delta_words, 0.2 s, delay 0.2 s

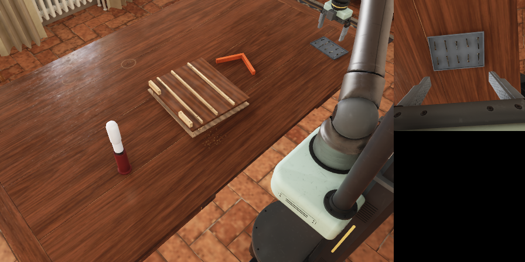R 583 855 1266, 3 100 2, 56 0 -83, 108. Base. Camera 963, 0 77 63, 100 0 0

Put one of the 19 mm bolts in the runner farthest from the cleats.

R right 34 down 14 away 26 tipnear 1 tipleft 2
